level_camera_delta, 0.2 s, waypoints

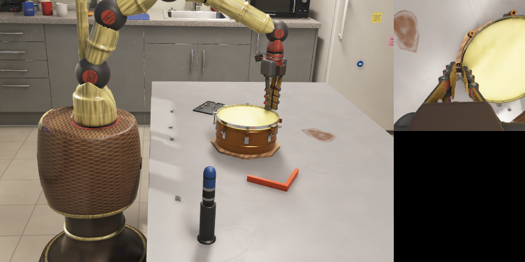R 297 558 1611, 1 100 1, -77 1 -63, 16. Base. Camera 694, 1 39 92, 100 -3 0

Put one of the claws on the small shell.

R499503500500500500485 B500500500
